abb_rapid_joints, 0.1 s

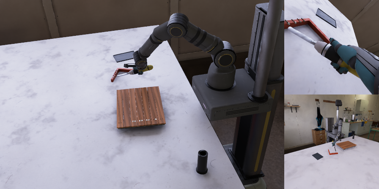R joints 10 47 -23 99 -35 33 115, 421 -302 798, 9 0 -100, -33 -94 -3, 0, tips 57 80 65, 18 26 64, 4 24 53. Torso joints 531. Base. Camera 614 1220 1802, -10 -80 -59, -98 17 -6
MoveAbsJ [9.5,46.8,-22.8,99.4,-34.8,33.2,115.4], vmax, fine, tool0;
g_MoveTo 0.0;
Set_thumb [57.2,79.6,65.3];
Set_index [17.9,26.0,64.0];
Set_middle [4.0,23.6,52.7];
Set_torso [531.3];
Set_base [0.0,0.0,0.0];

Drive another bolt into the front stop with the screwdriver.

MoveAbsJ [9.7,47.7,-22.5,97.8,-34.6,33.3,115.2], vmax, fine, tool0;
Set_thumb [54.5,80.3,66.6];
Set_index [17.5,25.4,58.1];
Set_middle [4.4,26.6,48.9];
Set_base [0.0,0.1,0.0];
